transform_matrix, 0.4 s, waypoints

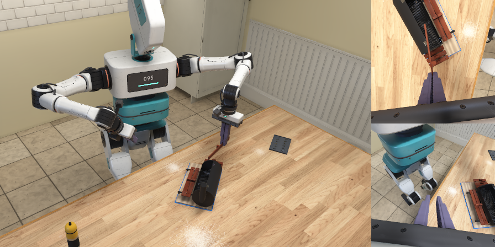R 390 -166 226, -42 49 -76, 77 63 -1, 18. L 485 239 164, 0 0 -100, -87 -50 0, 3. Base. Camera 1522 -521 1094, -74 39 -55, 44 90 6
right matrix: -0.479 0.774 -0.415 0.390 0.595 0.634 0.494 -0.166 0.645 -0.010 -0.764 0.226; gripper: 0.018
left matrix: 0.501 -0.866 0.002 0.485 -0.866 -0.501 0.002 0.239 0.000 -0.003 -1.000 0.164; gripper: 0.003
base: 0.000 0.000 0.000

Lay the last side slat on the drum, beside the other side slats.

right matrix: -0.194 0.927 -0.322 0.404 0.487 0.376 0.788 -0.118 0.851 -0.004 -0.525 0.202
left matrix: 0.813 -0.583 -0.001 0.447 -0.583 -0.813 0.001 0.143 -0.001 0.000 -1.000 0.173; gripper: 0.000
